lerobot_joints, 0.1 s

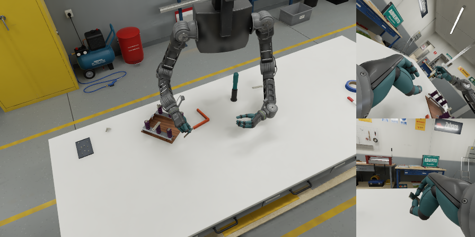R joints -9 26 7 111 57 -40 3, 540 -284 191, 37 53 -76, 92 -11 38, 5, tips 18 32 106, 19 60 108, 6 45 62, -10 43 56. L joints 1 13 -16 84 109 -53 -17, 461 15 148, -24 -97 -5, -97 25 -8, 27, tips 15 -26 125, 23 -68 125, 6 -68 125, -10 -40 66. Torso joints 424. Base. Camera 1548 -366 1340, -70 1 -71, 10 99 -8
{"right_j1.pos": -9.3, "right_j2.pos": 25.8, "right_j3.pos": 6.8, "right_j4.pos": 110.8, "right_j5.pos": 56.7, "right_j6.pos": -39.8, "right_j7.pos": 3.3, "right_grip.pos": 5, "right_thumb_x.pos": 17.9, "right_thumb_y.pos": 32.5, "right_thumb_z.pos": 106.4, "right_index_x.pos": 18.5, "right_index_y.pos": 60.0, "right_index_z.pos": 107.6, "right_middle_x.pos": 6.3, "right_middle_y.pos": 45.0, "right_middle_z.pos": 62.5, "right_ring_x.pos": -10.0, "right_ring_y.pos": 42.8, "right_ring_z.pos": 55.6, "left_j1.pos": 1.1, "left_j2.pos": 12.5, "left_j3.pos": -16.3, "left_j4.pos": 83.6, "left_j5.pos": 109.3, "left_j6.pos": -53.2, "left_j7.pos": -16.6, "left_grip.pos": 28, "left_thumb_x.pos": 15.1, "left_thumb_y.pos": -26.0, "left_thumb_z.pos": 124.5, "left_index_x.pos": 23.5, "left_index_y.pos": -67.7, "left_index_z.pos": 125.5, "left_middle_x.pos": 6.2, "left_middle_y.pos": -67.9, "left_middle_z.pos": 125.3, "left_ring_x.pos": -10.1, "left_ring_y.pos": -40.3, "left_ring_z.pos": 66.3, "t1.pos": 423.8, "forward.pos": 0.0, "left.pos": 0.0, "turn_left.pos": 0.0}

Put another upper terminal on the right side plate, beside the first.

{"right_j1.pos": -10.4, "right_j2.pos": 21.0, "right_j3.pos": 4.0, "right_j4.pos": 112.1, "right_j5.pos": 57.1, "right_j6.pos": -37.5, "right_j7.pos": 5.3, "right_grip.pos": 0, "right_thumb_x.pos": 18.3, "right_thumb_y.pos": 37.5, "right_thumb_z.pos": 103.4, "right_index_x.pos": 19.5, "right_index_y.pos": 54.1, "right_index_z.pos": 104.6, "right_middle_x.pos": 6.3, "right_middle_y.pos": 44.8, "right_middle_z.pos": 63.1, "right_ring_x.pos": -10.0, "right_ring_y.pos": 42.1, "right_ring_z.pos": 56.1, "left_j1.pos": 1.1, "left_j2.pos": 12.5, "left_j3.pos": -16.3, "left_j4.pos": 83.6, "left_j5.pos": 109.3, "left_j6.pos": -53.2, "left_j7.pos": -16.6, "left_grip.pos": 28, "left_thumb_x.pos": 15.4, "left_thumb_y.pos": -25.7, "left_thumb_z.pos": 124.8, "left_index_x.pos": 23.5, "left_index_y.pos": -68.0, "left_index_z.pos": 125.5, "left_middle_x.pos": 6.1, "left_middle_y.pos": -68.1, "left_middle_z.pos": 125.3, "left_ring_x.pos": -10.1, "left_ring_y.pos": -40.3, "left_ring_z.pos": 66.4, "t1.pos": 423.8, "forward.pos": -0.2, "left.pos": -0.1, "turn_left.pos": 0.0}
